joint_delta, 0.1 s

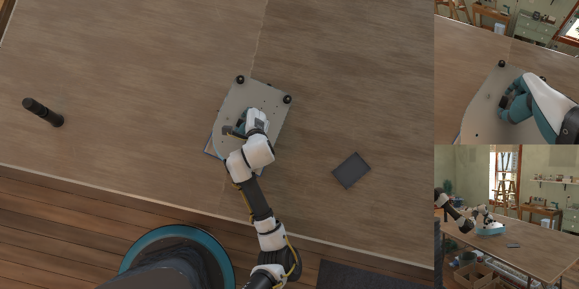R joints 9 41 105 26 -68 58, 515 -434 108, 23 28 -93, 77 -64 -1, 23, tips 15 21 124, 15 73 126, 6 44 74, -10 40 66, -22 40 59. Torso joints 319. Base. Camera 253 -275 1259, 18 -6 -98, -28 -96 0

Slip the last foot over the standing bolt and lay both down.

R568419477391384406499t500499500i500500500m500500500r500500500l500500499 B500500500
